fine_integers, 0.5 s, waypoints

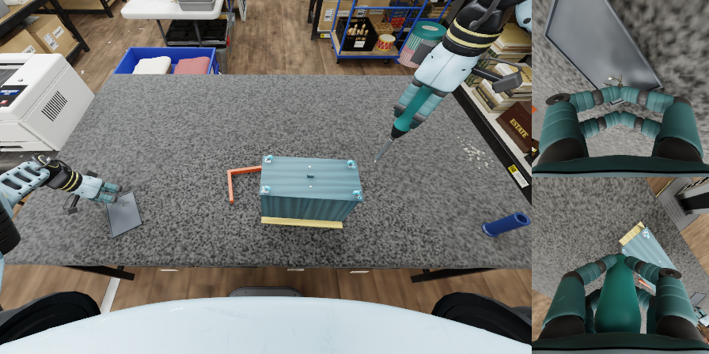R 454 -287 1158, 2 0 -100, -71 71 -1, 8, tips 21 -12 129, 19 13 129, -19 7 128, -19 -9 128. L 452 521 784, 10 -34 -93, 19 93 -32, 0, tips 19 6 109, 19 -7 109, -19 -6 109, -19 6 109. Base. Head 0 58. Camera 123 1 1455, 53 0 -85, 0 -100 0
45366,-28745,115763,-11967,28886,-78,841,2103,-1184,12851,1857,1277,12891,-1857,712,12783,-1857,-908,12844,45239,52067,78408,2503,29551,-5083,0,1857,579,10873,1857,-660,10916,-1857,-574,10878,-1857,568,10872,0,0,0,11,10132

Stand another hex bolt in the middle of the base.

45377,-28746,115865,-11969,28887,-86,0,1891,972,11685,1857,-2090,10691,-1857,-2064,10728,-1857,2062,10755,45421,37675,91144,2489,29552,-5079,0,1856,202,10595,1857,33,10419,-1857,-38,10513,-1857,25,10504,-1,-12,4,1,10126
